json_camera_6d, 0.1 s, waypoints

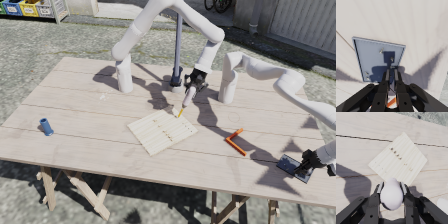R 122 -104 1296, -35 85 39, -93 -37 -5, 35. L 611 268 1146, -30 56 77, -52 58 -63, 8. Camera 1017, 0 -73 -68
{"right": {"position": [0.122, -0.104, 1.296], "rotation": [-0.103, 0.383, -0.918, -0.929, -0.366, -0.049], "gripper": 0.035}, "left": {"position": [0.611, 0.268, 1.146], "rotation": [0.800, 0.587, -0.121, -0.520, 0.579, -0.627], "gripper": 0.008}}

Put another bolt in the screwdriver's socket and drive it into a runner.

{"right": {"position": [0.120, -0.104, 1.299], "rotation": [-0.104, 0.385, -0.917, -0.930, -0.364, -0.047], "gripper": 0.025}, "left": {"position": [0.623, 0.275, 1.144], "rotation": [0.817, 0.568, -0.100, -0.490, 0.591, -0.640], "gripper": 0.009}}
